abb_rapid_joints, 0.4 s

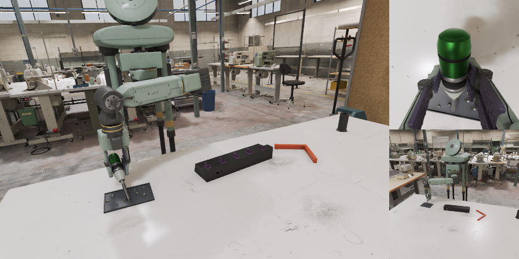R joints -31 99 90 107 74 86 95, 645 -203 63, -11 -6 -99, -16 99 -4, 37. Torso joints 599. Base. Camera 1355 -199 429, -87 35 -34, 39 92 -6
MoveAbsJ [-30.8,99.3,89.5,106.8,74.3,86.1,95.5], vmax, fine, tool0;
g_MoveTo 36.6;
Set_torso [598.8];
Set_base [0.0,0.0,0.0];

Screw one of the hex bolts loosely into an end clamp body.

MoveAbsJ [-31.9,98.9,89.0,108.3,74.4,85.2,94.8], vmax, fine, tool0;
g_MoveTo 20.3;
Set_base [0.1,0.0,0.0];
